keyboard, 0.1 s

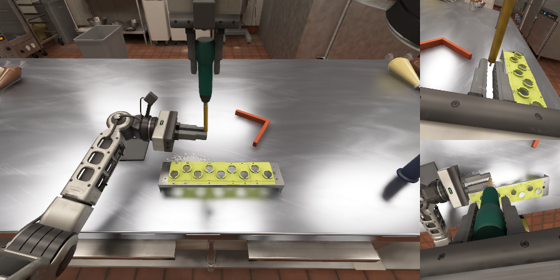R -9 157 365, -1 100 2, 100 1 0, 34. L -20 339 364, 99 12 -1, 0 0 -100, 10. Base. Head 0 45. Camera 438, 0 71 71, 100 0 0

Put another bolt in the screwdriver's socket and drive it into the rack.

R> r3 x10 L> a5 x1
